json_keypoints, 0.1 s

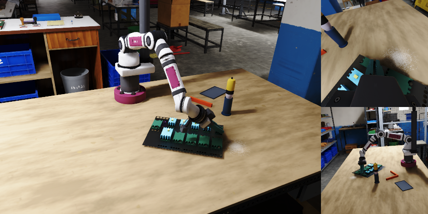R 497 230 35, -2 77 -64, 96 -17 -23, 6. Camera 1222 -380 621, -80 37 -47, 41 91 2
{"arm": {"points": [498.5, 137.2, 111.8, 484.1, 231.9, 38.3, 509.1, 227.5, 32.3]}}

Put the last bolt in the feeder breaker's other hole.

{"arm": {"points": [499.1, 137.0, 110.1, 487.5, 230.9, 35.5, 506.7, 227.5, 30.9]}}
